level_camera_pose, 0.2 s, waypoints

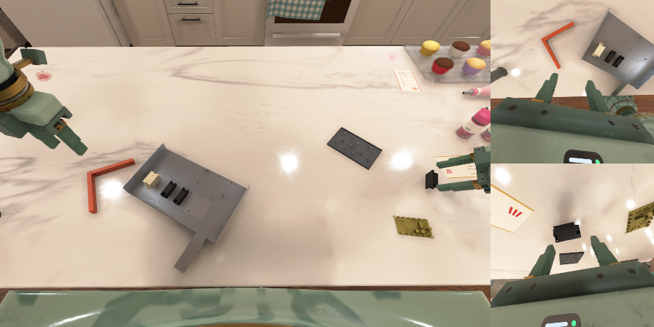R 545 546 302, -52 82 23, -40 0 -92, 68. L -353 356 266, 0 100 0, 97 0 -25, 54. Base. Head 0 58. Camera 600, 0 85 53, 100 0 0
R636637325448582523460500408068 L412589317500600500597500475054 B500500500 E500500

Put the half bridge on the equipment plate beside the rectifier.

R637637326448582523461501408068 L412589317500600500597500474054
